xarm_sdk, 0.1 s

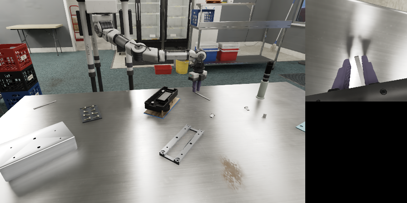R 588 578 26, 0 0 -100, -42 91 0, 24. Base. Camera 1630 177 520, -88 10 -47, 12 99 -1
arm.set_servo_cartesian([588.3, 577.6, 26.2, 179.9, -0.1, -155.3])
arm.set_gripper_position(183)
base.move(0.0, 0.0, 0.0)

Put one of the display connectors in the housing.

arm.set_servo_cartesian([587.5, 578.1, 19.2, 180.0, -0.1, -155.3])
